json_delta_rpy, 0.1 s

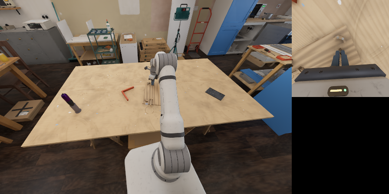R 716 -124 40, 1 3 -100, 73 -68 -1, 6. Base. Head -14 48. Camera 0 130 675, 65 -17 -74, -25 -97 0

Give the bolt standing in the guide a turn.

{"arm": {"position": {"x": 0.1, "y": 0.4, "z": 0.0}, "rotation": {"roll": 0.0, "pitch": 0.1, "yaw": -4.1}, "grip": 0.00}}
